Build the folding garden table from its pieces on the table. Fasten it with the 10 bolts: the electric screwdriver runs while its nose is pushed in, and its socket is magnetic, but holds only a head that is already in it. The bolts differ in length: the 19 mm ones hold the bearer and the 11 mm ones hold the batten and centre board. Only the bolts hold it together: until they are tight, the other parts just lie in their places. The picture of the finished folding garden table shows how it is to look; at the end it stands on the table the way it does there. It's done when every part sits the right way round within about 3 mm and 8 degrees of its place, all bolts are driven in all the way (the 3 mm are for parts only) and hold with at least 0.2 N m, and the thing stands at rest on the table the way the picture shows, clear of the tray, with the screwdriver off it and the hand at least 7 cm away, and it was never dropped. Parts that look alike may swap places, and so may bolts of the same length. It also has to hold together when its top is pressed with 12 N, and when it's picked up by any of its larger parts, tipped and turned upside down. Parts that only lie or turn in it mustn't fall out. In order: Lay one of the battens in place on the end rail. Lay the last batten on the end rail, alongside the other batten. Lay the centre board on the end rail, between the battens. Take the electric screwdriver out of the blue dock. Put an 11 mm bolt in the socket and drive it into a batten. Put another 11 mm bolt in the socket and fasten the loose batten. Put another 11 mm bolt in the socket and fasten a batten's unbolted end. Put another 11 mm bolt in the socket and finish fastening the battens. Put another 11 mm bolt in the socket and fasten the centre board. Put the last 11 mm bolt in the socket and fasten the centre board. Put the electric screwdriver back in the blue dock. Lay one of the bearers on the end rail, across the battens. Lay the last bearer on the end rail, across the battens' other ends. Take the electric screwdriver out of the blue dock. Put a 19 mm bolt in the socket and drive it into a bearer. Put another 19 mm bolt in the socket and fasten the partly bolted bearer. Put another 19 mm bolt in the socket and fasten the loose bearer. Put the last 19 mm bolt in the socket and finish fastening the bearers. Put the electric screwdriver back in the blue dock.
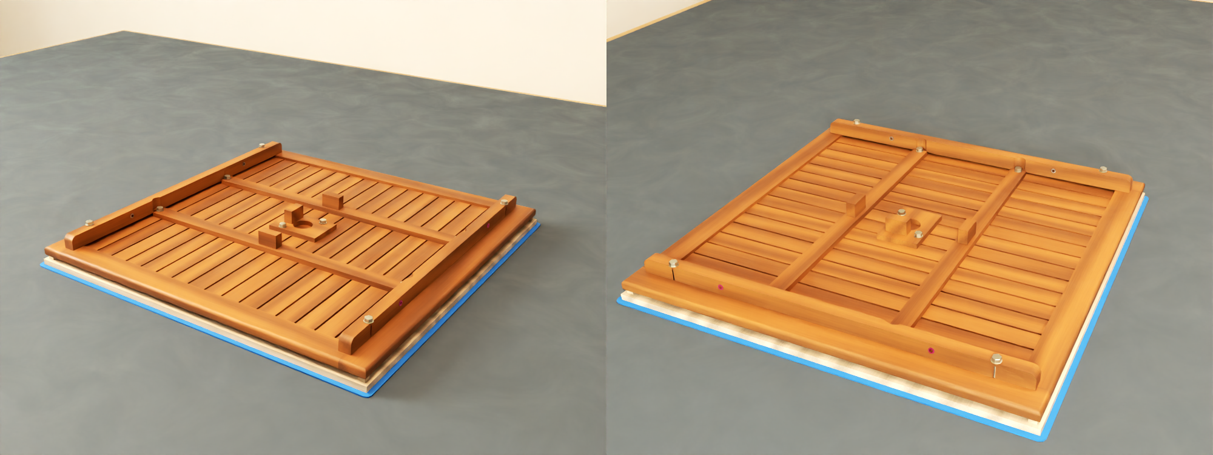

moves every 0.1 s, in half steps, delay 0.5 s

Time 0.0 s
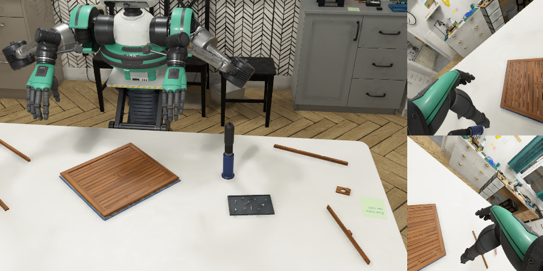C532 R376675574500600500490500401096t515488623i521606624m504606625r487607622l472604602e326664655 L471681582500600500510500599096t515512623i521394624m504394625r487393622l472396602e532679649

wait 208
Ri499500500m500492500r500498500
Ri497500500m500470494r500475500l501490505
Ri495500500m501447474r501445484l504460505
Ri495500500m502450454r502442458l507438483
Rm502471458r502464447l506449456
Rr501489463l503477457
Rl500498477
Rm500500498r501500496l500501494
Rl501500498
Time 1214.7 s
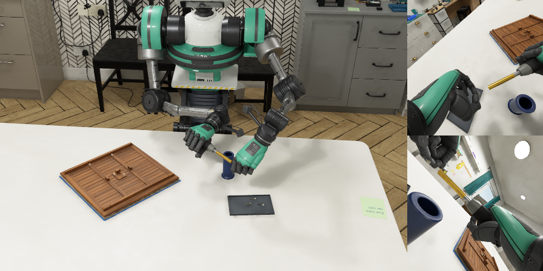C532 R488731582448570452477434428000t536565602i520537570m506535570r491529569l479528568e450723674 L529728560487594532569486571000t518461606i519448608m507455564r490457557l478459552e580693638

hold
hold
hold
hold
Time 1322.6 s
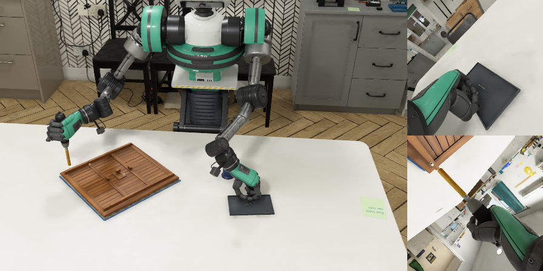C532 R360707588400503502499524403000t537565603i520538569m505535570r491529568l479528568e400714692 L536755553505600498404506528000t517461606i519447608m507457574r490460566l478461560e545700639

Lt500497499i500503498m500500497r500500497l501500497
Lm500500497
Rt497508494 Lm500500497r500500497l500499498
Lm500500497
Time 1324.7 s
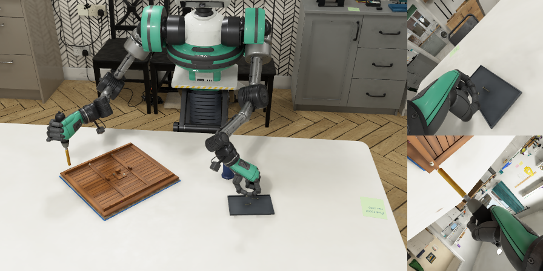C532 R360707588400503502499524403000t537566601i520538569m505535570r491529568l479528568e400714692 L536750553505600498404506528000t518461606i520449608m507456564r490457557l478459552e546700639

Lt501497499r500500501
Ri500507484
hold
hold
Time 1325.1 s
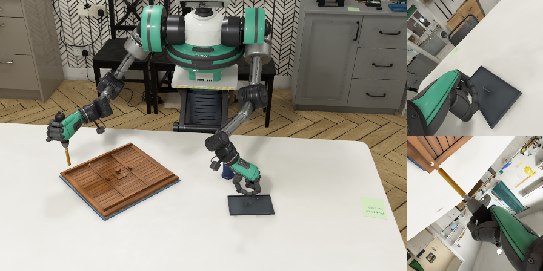C532 R360707588400503502499524403000t537565602i520538569m505535570r491529568l479528568e400714692 L536749553505600498404506528000t517461606i519449608m507455564r490458557l478459551e546700639

hold
hold
hold
hold
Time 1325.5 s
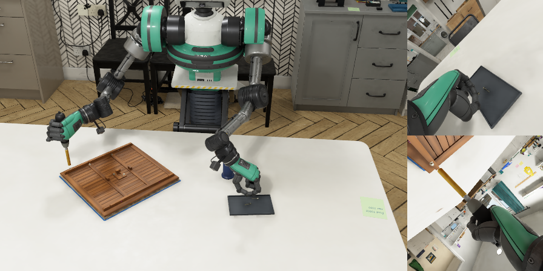C532 R360707588400503502499524403000t537565602i520538569m505535570r491529568l479528568e400714692 L536749553505600498404506528000t518461606i519449608m507456564r490458558l478459552e546700639

hold
Rl499513477
Ri501507484
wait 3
Rr499512479l498512477
hold
R499496502 L499498502
R499490502 L492496502
R503482502 L483494501497502501500
R514474500502496494500 L467488503493504503500i501504497
R528472497500490488500t498507496 L452482505492506505500
R548476493500484481500 L436474506491508503500e486500503
R564488489502478475500 L425470509488508504500e489494498
R574492488503474473500 L417466511487510506500e494492494
R579494489502472471500 L419466512487512508500e497490493
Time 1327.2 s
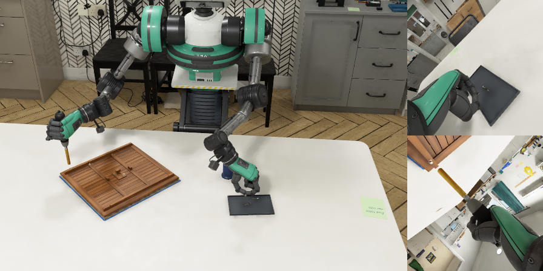C532 R360705589400503502499524403000t536565602i520538569m505535570r491529568l479528568e400713692 L534749553505600498404506528000t518461606i519449608m507456564r490458558l478459552e545700639

R581496488502472471500 L424468515487512508500e498494496
R582496487502472471500 L430472519487512508500
R581498486502472471500 L435476527489512510500t500498499
R576498485503472469500r498512480 L441478533491512511500e506512509
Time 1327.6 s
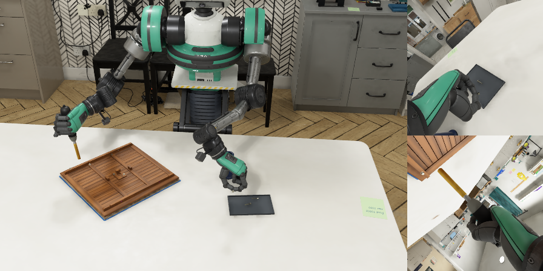C532 R368702587401513491512524404000t537565602i520538569m505535570r491529568l479528568e400713691 L522744554502600491406505532000t518461606i519449608m507456564r490458558l478459552e543700639

R576500485503472469500 L448482536491512511500e517512504
R577504483502472468500t497507496 L456484538491514511500
R577508483501472469500 L463486545491514511500
R576510482502472471500 L470486550491512511500
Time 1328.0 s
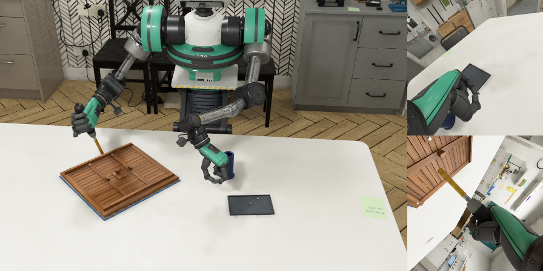C532 R385702584409532473534522409000t537565602i520538569m505535570r491529568l479528568e402715691 L506738556496598481408504539000t518461606i519449608m507456564r490458558l478459552e542699639

R575512484502472471500 L479490555492512512500
R575514484502472471500 L485496560494514513500
R576518485503472469500 L490498563494514513500e541530529
R576518485503472469500 L496500564494512513500
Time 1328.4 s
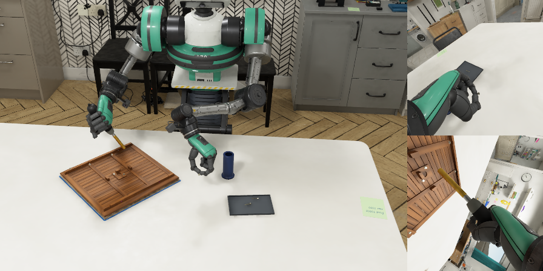C532 R401703580424549458555514418000t537565602i520538569m505535570r491529568l479528568e404716688 L495734563488596475412501547000t518461606i519449608m507456564r490458558l478459552e544703640

R576520485502472471500 L501500568496512514500
R575522484502472471500 L504502572497512515500
R576526482502472471500 L510502573497512515500
R574528481502472471500 L514506574497512515500
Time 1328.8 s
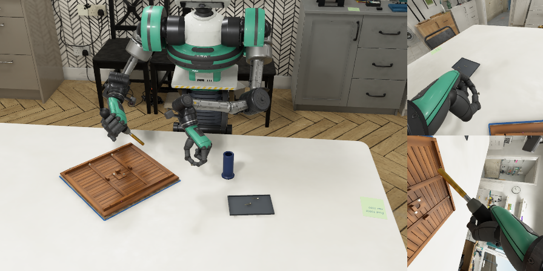C532 R417707576444563446571503430000t537565602i520538569m505535570r491529568l479528568e407717686 L489732573477593471417497555000t518461606i519449608m507456564r490458558l478459552e549709646

R573532483502470471500i502507485e528508487 L516508570497512512500
R573534483502470471500 L514506564497510512500
R574534481502472471500 L513504554498508511500
R573534483502474471500 L511504543501506510500
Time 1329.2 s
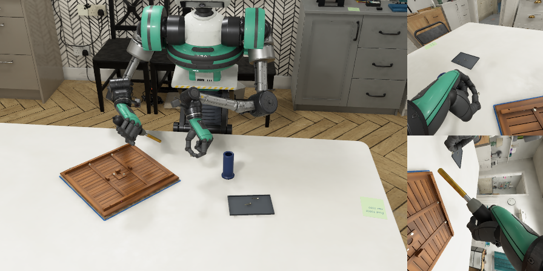C532 R433711572469572439582489445000t537565602i520538569m505536570r491529568l479528568e411718684 L489732587466589470422491563000t518461606i519449608m507456564r490458558l478459552e558715653

R573534487503474473500i501507485 L508504529501504506500
R567534496502478478500 L502502518500502504500
R553526510501486487500 L501500510499502502500
R539522521501492491500
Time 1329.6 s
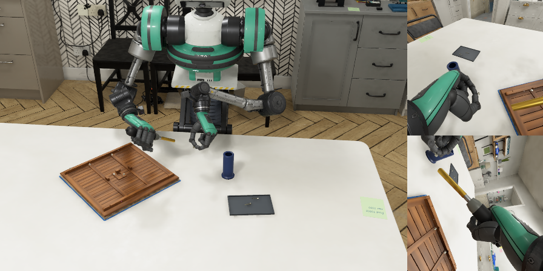C532 R449718568496577436588473462000t537565602i520538569m505536570r491529568l479528568e416720681 L491733601456585471429486569000t518461606i519449608m507456564r490458558l478459552e568720662

R526512522
R515508517
R506502509502500501500
Rl498513478
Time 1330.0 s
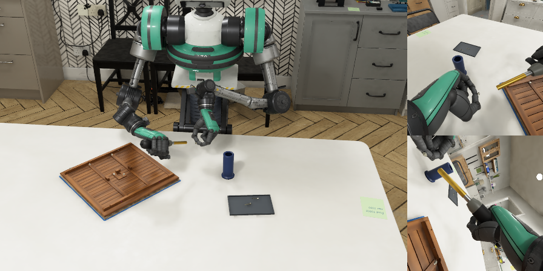C532 R464725566521576439587457476000t537565602i520538569m505536570r491529568l479528568e422720678 L492734608450582473432483571000t518461606i519449608m507456564r490458558l478459552e573722668

hold
R499498502502500501500i500507485
hold
hold
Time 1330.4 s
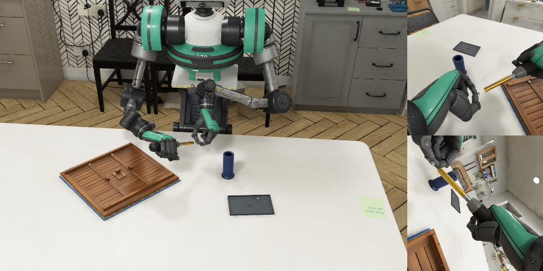C532 R471729569526575439586454479000t537565602i520538569m505536570r491529568l479528568e424722681 L492734608450582473432483571000t518461606i519449608m507456564r490458558l478459552e573722668

hold
hold
hold
hold
hold
hold
Ri501507484
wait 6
Lt500498500
hold
hold
hold
hold
hold
